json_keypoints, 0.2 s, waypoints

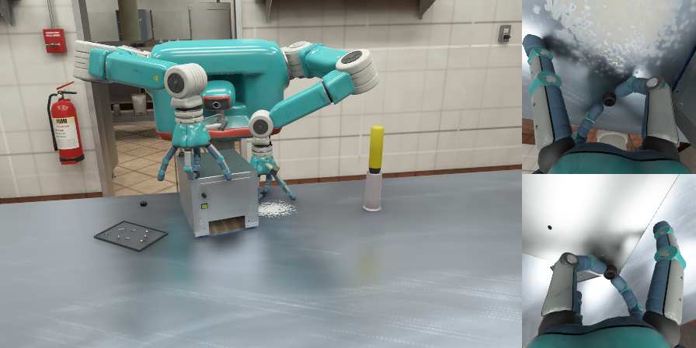R 547 -77 911, 0 1 -100, 98 -19 0, 13, tips 0 -14 111, 77 0 121, 0 12 110, -77 0 121. L 328 104 762, 0 0 -100, 87 -50 0, 28, tips 0 21 111, 93 0 111, 0 -20 111, -96 0 108. Base. Camera 1452 -34 1229, -94 11 -33, 13 99 -2
{"right": {"points": [546.4, -78.0, 1030.6, 530.6, -74.0, 910.6, 562.8, -80.2, 910.6], "thumb": [0.0, -13.7, 110.5], "index": [77.0, 0.0, 121.0], "middle": [0.0, 12.4, 110.5], "ring": [-77.0, 0.0, 121.0]}, "left": {"points": [328.5, 104.7, 881.8, 349.0, 92.2, 761.9, 307.5, 116.1, 761.8], "thumb": [0.0, 21.0, 110.8], "index": [93.3, 0.0, 111.2], "middle": [0.0, -20.3, 111.3], "ring": [-96.4, 0.0, 108.4]}, "base": [0.0, 0.0, 0.000]}

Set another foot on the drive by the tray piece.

{"right": {"points": [547.4, -79.5, 1030.6, 537.7, -75.9, 910.6, 557.4, -79.7, 910.6], "thumb": [0.0, -10.4, 108.8], "index": [77.6, 0.0, 121.5], "middle": [0.0, 7.3, 107.2], "ring": [-77.1, 0.0, 121.5]}, "left": {"points": [327.2, 104.1, 880.5, 343.9, 93.5, 760.5, 310.1, 112.9, 760.4], "thumb": [0.0, 16.0, 110.8], "index": [96.0, 0.0, 108.5], "middle": [0.0, -15.3, 111.3]}}
